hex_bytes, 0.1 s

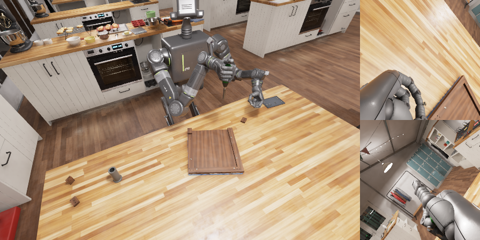R 243 379 698, 92 -4 -40, -40 -5 -91, 0, tips 66 95 80, 22 40 71, 5 38 70, -11 36 68, -28 41 73. L 387 706 833, -75 32 -58, -64 -57 52, 0, tips 19 -41 105, 20 -53 107, 7 -45 63, -10 -43 56, -22 -42 51. Base. Camera 850, -5 69 72, 100 7 0

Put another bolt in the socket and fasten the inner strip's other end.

800800800800800800FFF80080080080080080080080080080080080080080080084B8468D477A8608A8FFF800800800800800800800800800800800800800800800800800800
